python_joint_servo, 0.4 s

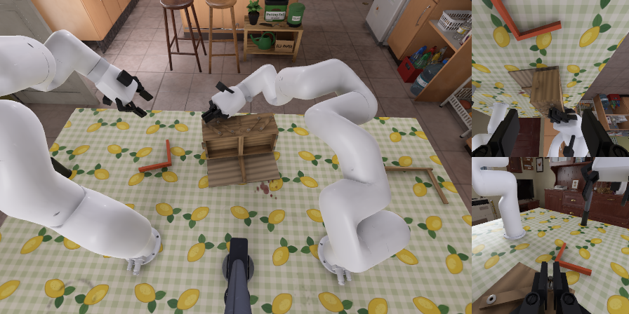R joints 27 52 -4 72 76 98 -127, 496 131 190, -62 76 -17, 77 63 0, 6. L joints 21 -4 -40 120 31 78 61, 479 352 256, 0 -57 -82, 100 0 0, 75. Camera -89 3 796, 55 2 -83, 4 -100 0
right.servo_j([0.467, 0.908, -0.078, 1.264, 1.326, 1.719, -2.223])
right.gripper.move(0.006)
left.servo_j([0.364, -0.074, -0.697, 2.090, 0.540, 1.361, 1.059])
left.gripper.move(0.075)

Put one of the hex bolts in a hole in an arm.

right.servo_j([0.467, 0.915, -0.077, 1.264, 1.324, 1.715, -2.228])
